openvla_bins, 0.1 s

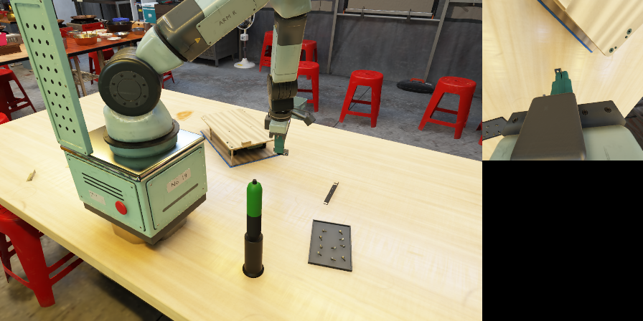R 122 -38 1032, 5 75 66, 27 -64 72, 0. Camera 579, -1 -86 -51

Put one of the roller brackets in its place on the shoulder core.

128 125 127 129 118 118 1
